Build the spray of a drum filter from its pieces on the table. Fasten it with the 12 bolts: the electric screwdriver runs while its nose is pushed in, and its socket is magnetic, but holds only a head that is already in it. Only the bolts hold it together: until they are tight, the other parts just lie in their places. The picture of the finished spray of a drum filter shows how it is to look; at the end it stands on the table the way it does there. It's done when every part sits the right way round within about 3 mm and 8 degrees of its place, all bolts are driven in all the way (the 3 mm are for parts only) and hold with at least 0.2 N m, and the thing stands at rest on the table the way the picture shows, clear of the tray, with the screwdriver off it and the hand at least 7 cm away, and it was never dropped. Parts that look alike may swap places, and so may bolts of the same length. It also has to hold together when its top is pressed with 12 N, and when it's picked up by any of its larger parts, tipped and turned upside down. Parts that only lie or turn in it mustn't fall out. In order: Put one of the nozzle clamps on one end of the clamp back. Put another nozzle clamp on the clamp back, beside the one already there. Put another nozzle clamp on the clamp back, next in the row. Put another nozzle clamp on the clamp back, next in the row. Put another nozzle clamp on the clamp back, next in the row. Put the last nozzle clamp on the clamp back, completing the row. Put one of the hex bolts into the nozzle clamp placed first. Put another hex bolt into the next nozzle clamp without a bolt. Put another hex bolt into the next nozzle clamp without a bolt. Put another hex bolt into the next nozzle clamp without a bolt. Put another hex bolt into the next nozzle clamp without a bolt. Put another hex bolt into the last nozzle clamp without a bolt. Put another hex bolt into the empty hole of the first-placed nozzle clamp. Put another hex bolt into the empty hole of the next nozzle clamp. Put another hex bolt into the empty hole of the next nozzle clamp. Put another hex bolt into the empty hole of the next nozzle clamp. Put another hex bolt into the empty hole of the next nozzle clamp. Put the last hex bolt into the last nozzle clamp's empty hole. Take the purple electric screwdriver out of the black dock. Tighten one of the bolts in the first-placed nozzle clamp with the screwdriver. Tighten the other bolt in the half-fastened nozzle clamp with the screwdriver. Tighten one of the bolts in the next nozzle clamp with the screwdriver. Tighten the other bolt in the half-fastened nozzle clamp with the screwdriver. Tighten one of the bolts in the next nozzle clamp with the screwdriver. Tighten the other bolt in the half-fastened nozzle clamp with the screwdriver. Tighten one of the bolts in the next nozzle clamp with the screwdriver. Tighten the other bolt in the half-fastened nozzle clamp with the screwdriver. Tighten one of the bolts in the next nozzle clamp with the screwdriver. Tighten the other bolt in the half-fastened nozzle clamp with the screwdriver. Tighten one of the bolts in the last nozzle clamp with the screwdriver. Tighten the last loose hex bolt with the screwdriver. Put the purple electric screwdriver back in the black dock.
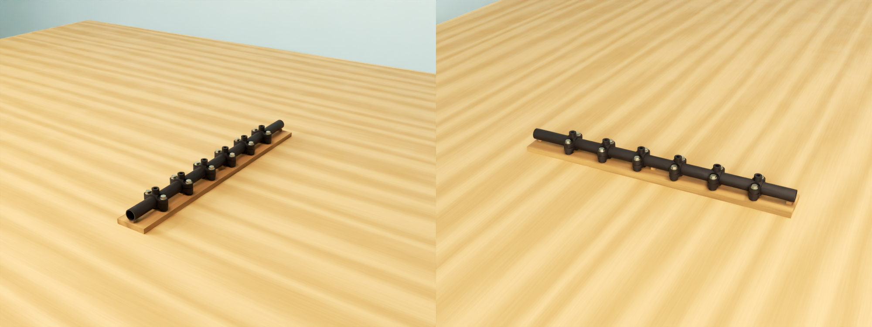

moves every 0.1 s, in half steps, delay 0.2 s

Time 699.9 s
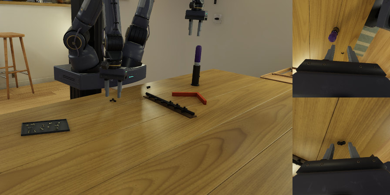C518 R471598544501600500402501521044e460469576 L570534641499600500416499554038e509461688

R500512500500500500505
R500506500
R497502500
hold
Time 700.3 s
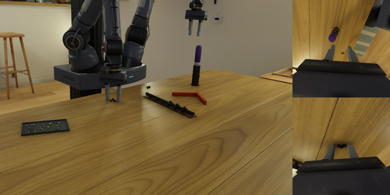C518 R471601543501600501402501521039e462471573 L570534641499600500416499554038e509461689

R498500501
R498500501500500500488
hold
hold
hold
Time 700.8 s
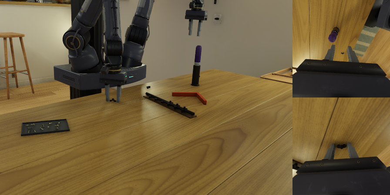C518 R471602543501600501402501521039e462471572 L570534641499600500416499554038e509461689

hold
hold
R500498500500500500496
hold
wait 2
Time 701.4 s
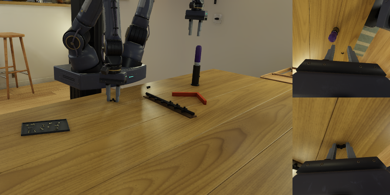C518 R471602543501600501402500521030e462471573 L570534641499600500416499554038e509461688

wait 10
R497498500
R498492501
R498484501
R501476502
R507470502500496500500
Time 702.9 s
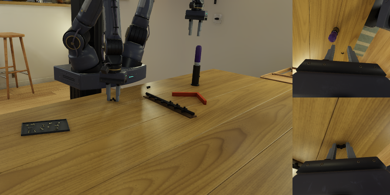C518 R471600543501600501402500521030e461470574 L570534641499600500416499554038e509461688

R524462502500488500500
R540458502500480500500
R552460502499472498500
R562464502499466498500
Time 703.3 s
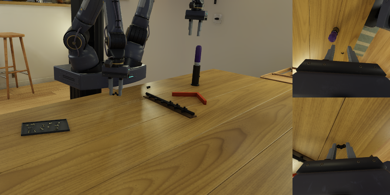C518 R476592544501600501401500513030e458467581 L570534641499600500416499554038e509461688

R571476500500464500500e518508514
R576484499502464499500
R577492501502466499500
R575498502502466499500
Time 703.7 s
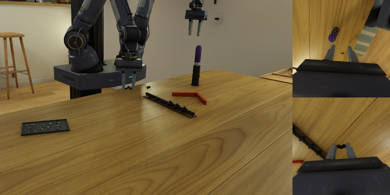C518 R492586544501600501401501486030e461468584 L570534641499600500416499554038e509461688

R575504502500464500500e528522478
R573506499500466500500e524522466
R573510499500466497500
R570516501500466497500e529532465
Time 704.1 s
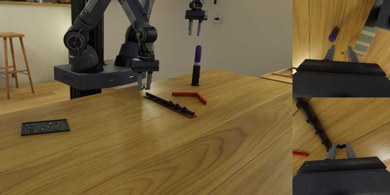C518 R509587544500600501408500460030e467472579 L570534641499600500416499554038e509461689

R564522501502472499500
R550522499502482499500e524532469
R533514500499490498500
R517506499e506512485
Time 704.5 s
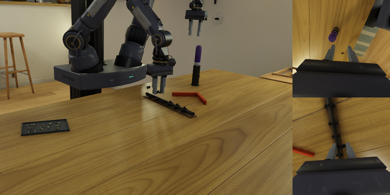C518 R523592544500600502418501442030e474480573 L570534641499600500416499554038e509461689

R508502501
hold
hold
hold
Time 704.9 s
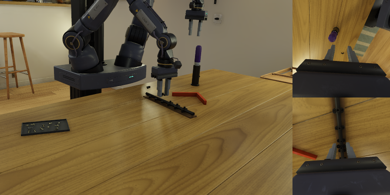C518 R526593544500600501419501441030e474481571 L570534641499600500416499554038e509461689

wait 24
R499500498500500500508
R501504494
R502508493
R502512493
R502514493
